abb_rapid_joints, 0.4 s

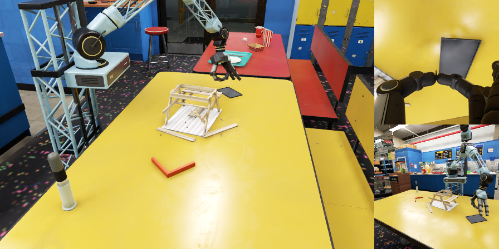R joints -38 52 -2 86 -19 48 13, 699 374 84, 10 -27 -96, 81 58 -8, 0, tips 0 -13 158, 30 114 165, 0 10 160, -30 115 165. Torso joints 509. Base. Camera 729 -1325 729, -13 86 -49, 99 14 -1
MoveAbsJ [-37.7,51.9,-2.2,86.3,-19.3,48.3,13.4], vmax, fine, tool0;
g_MoveTo 0.0;
Set_thumb [0.0,-13.0,157.8];
Set_index [30.3,114.3,165.1];
Set_middle [0.0,9.9,159.9];
Set_ring [-30.3,115.4,165.0];
Set_torso [509.1];
Set_base [0.0,0.0,0.0];

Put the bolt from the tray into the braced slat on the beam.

MoveAbsJ [-46.0,49.2,-9.4,91.9,-25.5,59.5,23.8], vmax, fine, tool0;
Set_thumb [0.0,-11.3,156.9];
Set_index [30.3,110.4,166.9];
Set_middle [0.0,7.7,158.9];
Set_ring [-30.3,116.4,164.0];
Set_base [0.1,0.1,0.0];
